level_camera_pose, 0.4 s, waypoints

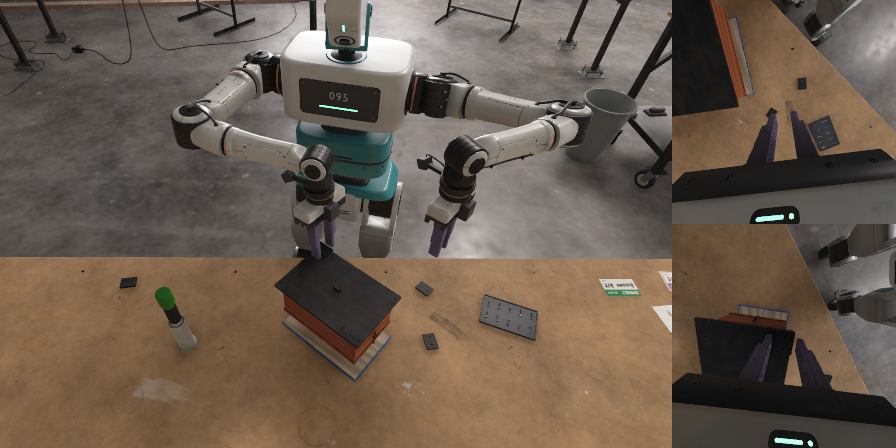R -17 808 690, 4 100 -5, 64 1 77, 42. L 250 729 629, 0 100 0, 64 0 77, 24. Base. Camera 1767, 1 72 69, 100 -2 0
R496702422504600495564501577042 L562682407500600500564500577024 B500500500

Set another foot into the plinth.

R492696423505600495564501577042 L562682407501600500564499577024
